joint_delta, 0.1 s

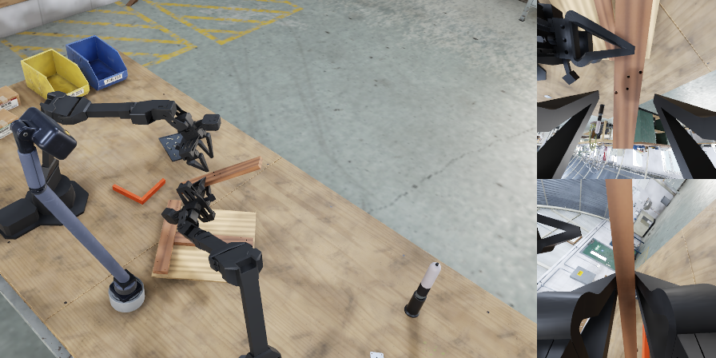R joints 74 23 100 -122 50 10, 350 47 215, 84 55 -1, 30 -48 -82, 15. L joints 55 11 69 1 66 -1, 360 40 300, 32 -47 -82, 83 56 0, 62. Camera -453 -778 1339, 59 43 -69, 66 -74 10

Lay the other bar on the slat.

R502503498497496497490
